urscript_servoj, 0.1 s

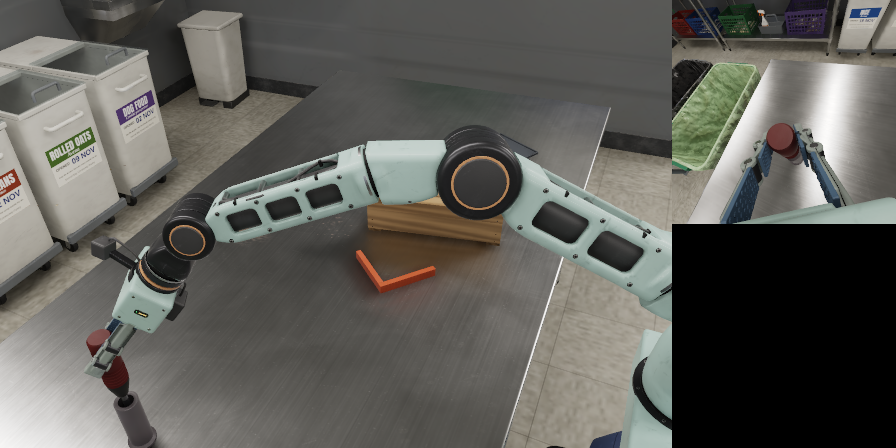R joints -12 55 17 54 -8 33 -8, 804 310 218, 55 33 -77, 50 -86 -1, 36. Torso joints 307. Base. Camera 194 644 859, 41 -70 -59, -88 -46 -6
servoj([-0.2047, 0.9571, 0.2959, 0.9372, -0.1480, 0.5784, -0.1329])
rq_move(188)
set_torso([0.307])
set_base([0.000, 0.000, 0.0000])

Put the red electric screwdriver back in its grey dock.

servoj([-0.2021, 0.9725, 0.2922, 0.9691, -0.1494, 0.5329, -0.1335])
rq_move(255)
set_base([0.000, 0.000, -0.0001])
